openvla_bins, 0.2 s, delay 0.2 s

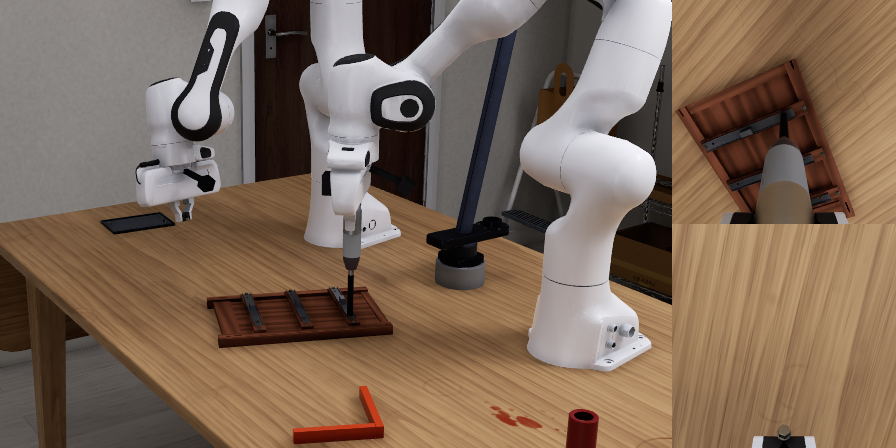R -324 -18 2267, 13 98 13, -68 19 -71, 2. L 29 -8 1876, -1 95 30, -17 30 -94, 32. Camera 774, 2 -95 -31

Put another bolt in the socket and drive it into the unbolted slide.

149 137 99 123 131 124 0 128 128 128 128 128 128 0
